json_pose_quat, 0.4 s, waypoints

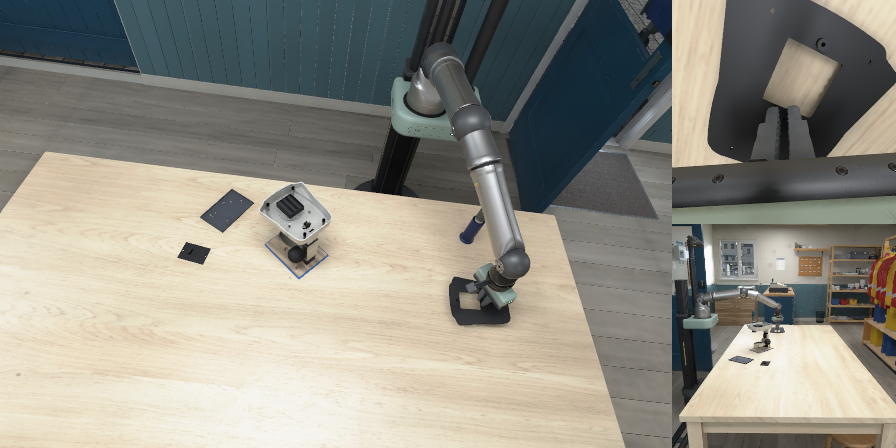R 727 165 796, -1 9 -100, -87 -49 -4, 8. Base. Camera 1211 -325 1788, -57 4 -82, -7 99 9
{"arm": {"position": [0.727, 0.165, 0.796], "rotation": [0.038, -0.862, 0.505, 0.029], "gripper": 0.008}, "base": [0.000, 0.000, 0.000]}

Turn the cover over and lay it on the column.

{"arm": {"position": [0.727, 0.165, 0.788], "rotation": [0.042, -0.895, 0.443, 0.031], "gripper": 0.000}}
